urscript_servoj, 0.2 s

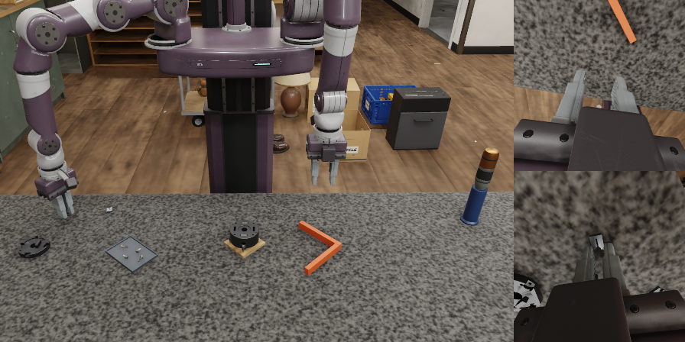R joints 52 90 -3 88 -4 5 73, 295 -488 15, -1 0 -100, -86 51 0, 13. L joints 8 44 39 104 1 -7 -9, 331 225 135, 0 0 -100, -1 -100 0, 36. Torso joints 868. Base. Camera 1277 28 748, -85 2 -53, 2 100 0
servoj([0.9038, 1.5695, -0.0521, 1.5292, -0.0614, 0.0952, 1.2673]) # right
rq_move(220) # right
servoj([0.1354, 0.7690, 0.6746, 1.8227, 0.0102, -0.1256, -0.1566]) # left
rq_move(157) # left
set_torso([0.868])
set_base([0.000, 0.000, 0.0000])

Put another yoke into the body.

servoj([0.9075, 1.5441, -0.0503, 1.5544, 0.0037, 0.0892, 1.1901]) # right
rq_move(255) # right
servoj([0.1281, 0.7344, 0.6684, 1.8482, 0.0115, -0.1100, -0.1504]) # left
set_base([0.000, 0.000, 0.0002])
